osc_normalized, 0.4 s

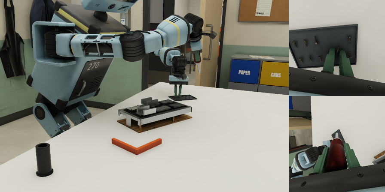R 577 166 286, 0 67 -74, 34 -70 -63, 34. L 434 369 16, 0 0 -100, -91 -40 0, 12. Base. Camera 851 -1163 422, -37 89 -25, 92 39 2

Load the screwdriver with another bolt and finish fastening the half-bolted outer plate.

[0.000, 0.000, 0.000, 0.000, 0.000, 0.000, 0.99, 0.003, -0.011, -0.002, 0.000, 0.000, 0.000, 0.88, 0.000, 0.000, 0.000]
